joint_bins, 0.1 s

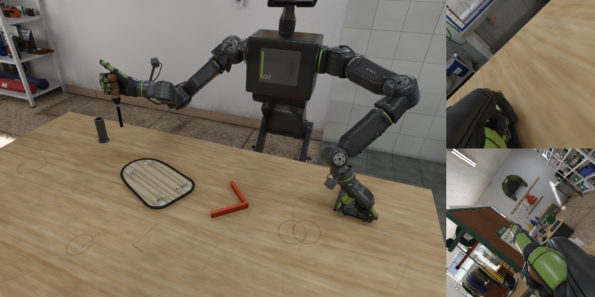R joints 39 38 -20 97 133 86 -31, 579 -505 360, 87 -49 10, -50 -86 11, 0, tips 66 95 80, 21 43 79, 5 37 74, -11 39 75, -30 52 78. L joints 91 44 -124 89 -119 80 -43, 502 376 -2, 0 0 -100, -15 -99 0, 26, tips 18 -18 106, 16 -75 107, 6 -43 74, -10 -40 66, -22 -39 60. Torso joints 368. Base. Camera 1330 255 728, -78 -32 -54, -38 93 0

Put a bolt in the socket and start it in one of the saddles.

128 128 128 128 128 128 128 0 128 128 128 128 128 128 128 128 128 128 128 128 128 128 128 129 125 130 123 131 128 124 72 128 128 128 128 128 128 128 128 128 128 128 128 128 128 128 128 128 128 128
